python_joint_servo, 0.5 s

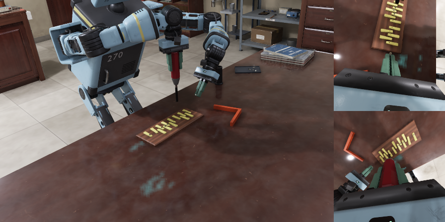R joints 131 15 -84 76 -81 102 -97, 556 -55 267, -1 -1 -100, -35 -94 1, 33. L joints 114 41 -99 94 -65 48 -51, 540 95 79, 0 -63 -77, -100 0 1, 2. Torso joints 371. Base. Camera 1437 -889 731, -66 58 -48, 69 72 -8
right.servo_j([2.291, 0.255, -1.467, 1.323, -1.412, 1.772, -1.692])
right.gripper.move(0.033)
left.servo_j([1.992, 0.721, -1.736, 1.638, -1.128, 0.845, -0.891])
left.gripper.move(0.002)
torso.move(0.371)
base.move(0.000, 0.000, 0.000)

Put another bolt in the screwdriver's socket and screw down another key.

right.servo_j([2.284, 0.256, -1.469, 1.325, -1.414, 1.768, -1.692])
right.gripper.move(0.000)
left.servo_j([1.590, 0.551, -1.390, 1.377, -0.743, 0.822, -1.450])
left.gripper.move(0.005)
torso.move(0.374)
